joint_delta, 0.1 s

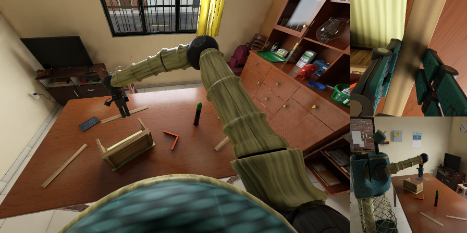R joints 106 1 62 81 -69 -66 -35, 747 216 241, 1 1 -100, 95 30 1, 31. Torso joints 742. Base. Head -10 48. Camera 128 -14 829, 66 -12 -74, -18 -98 0

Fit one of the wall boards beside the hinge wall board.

R521506504571496509523496 T497 B500500500
